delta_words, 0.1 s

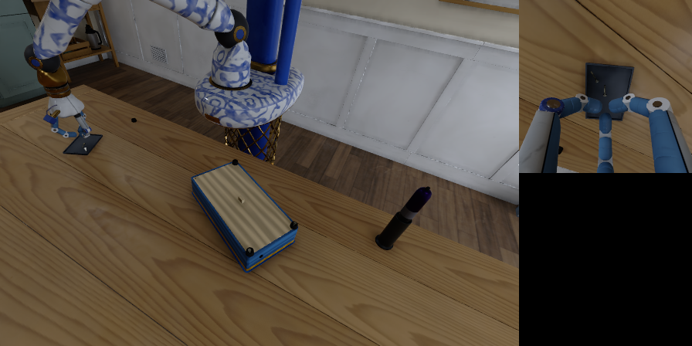R -565 535 702, 0 100 0, -91 0 42, 12, tips 0 -14 132, 13 7 132, -12 7 133. Base. Camera 577, 6 68 73, 100 -9 0

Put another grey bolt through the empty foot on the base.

R right 1 down 6 open 1t500499500i500500500m500500500 B500500500
